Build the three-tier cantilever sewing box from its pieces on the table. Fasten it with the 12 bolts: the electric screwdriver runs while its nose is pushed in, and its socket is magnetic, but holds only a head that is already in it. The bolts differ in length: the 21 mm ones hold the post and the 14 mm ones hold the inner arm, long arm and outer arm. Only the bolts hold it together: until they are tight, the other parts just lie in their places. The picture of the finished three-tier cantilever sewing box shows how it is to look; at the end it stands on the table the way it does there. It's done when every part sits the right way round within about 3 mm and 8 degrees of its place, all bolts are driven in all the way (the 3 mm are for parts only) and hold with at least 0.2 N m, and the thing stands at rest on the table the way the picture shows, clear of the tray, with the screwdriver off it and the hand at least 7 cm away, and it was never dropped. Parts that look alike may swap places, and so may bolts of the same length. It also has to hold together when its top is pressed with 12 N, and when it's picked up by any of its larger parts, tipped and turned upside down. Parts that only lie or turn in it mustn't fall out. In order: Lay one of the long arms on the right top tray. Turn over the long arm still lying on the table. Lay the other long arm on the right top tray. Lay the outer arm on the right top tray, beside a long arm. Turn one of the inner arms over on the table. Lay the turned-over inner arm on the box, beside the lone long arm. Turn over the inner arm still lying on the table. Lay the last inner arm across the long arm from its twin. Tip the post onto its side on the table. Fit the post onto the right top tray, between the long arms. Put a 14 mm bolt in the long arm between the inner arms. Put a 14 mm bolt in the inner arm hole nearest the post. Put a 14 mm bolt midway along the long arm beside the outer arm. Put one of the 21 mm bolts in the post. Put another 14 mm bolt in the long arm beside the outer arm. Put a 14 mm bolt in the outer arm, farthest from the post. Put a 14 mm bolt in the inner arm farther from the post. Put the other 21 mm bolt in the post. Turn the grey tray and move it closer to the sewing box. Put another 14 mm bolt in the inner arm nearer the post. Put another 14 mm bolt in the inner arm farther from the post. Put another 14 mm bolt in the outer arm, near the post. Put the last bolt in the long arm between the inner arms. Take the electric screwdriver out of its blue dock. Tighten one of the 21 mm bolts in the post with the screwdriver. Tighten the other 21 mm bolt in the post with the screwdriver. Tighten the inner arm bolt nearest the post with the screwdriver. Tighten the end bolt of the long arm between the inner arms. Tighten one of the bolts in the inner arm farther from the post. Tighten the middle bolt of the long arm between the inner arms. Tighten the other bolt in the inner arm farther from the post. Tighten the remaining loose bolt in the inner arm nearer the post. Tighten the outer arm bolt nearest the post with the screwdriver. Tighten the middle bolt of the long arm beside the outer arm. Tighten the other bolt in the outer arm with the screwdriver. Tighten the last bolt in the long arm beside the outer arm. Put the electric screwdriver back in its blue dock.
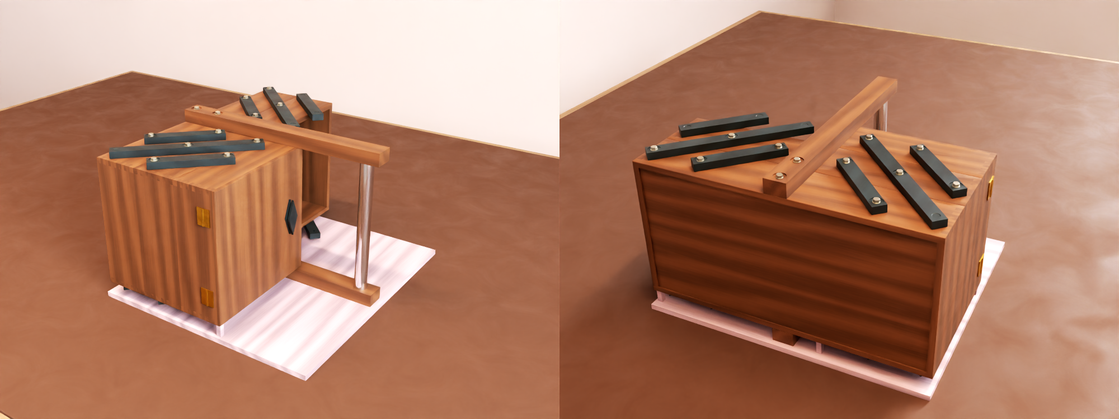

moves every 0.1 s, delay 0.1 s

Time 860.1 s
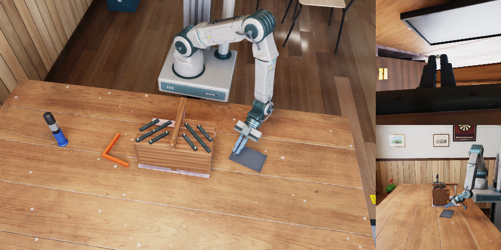C553 R551782428452563438579500439006e560662489

R489450501518510482500
R485451501518510481500
R482452501517510480500
R478453500517509479500
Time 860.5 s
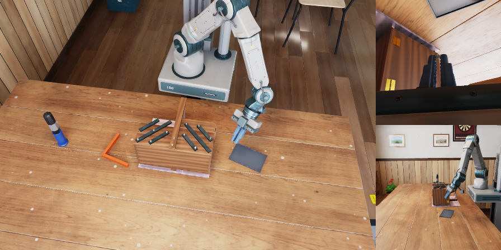C553 R547762429463585462570498429006e533642491

R474455498516509479500
R470458496515509478500
R466462495514510478500
R462466494514510477500
